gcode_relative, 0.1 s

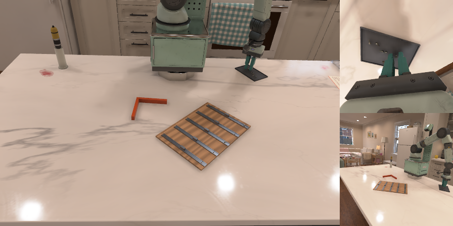R -24 387 26, 0 0 -100, -57 -82 0, 15. Camera 1155 -93 649, -78 5 -62, 3 100 4

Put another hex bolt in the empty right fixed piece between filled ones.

G91 G1 X0.5 Y0.5 Z-0.4 A0.0 B0.0 C2.4 S15.0
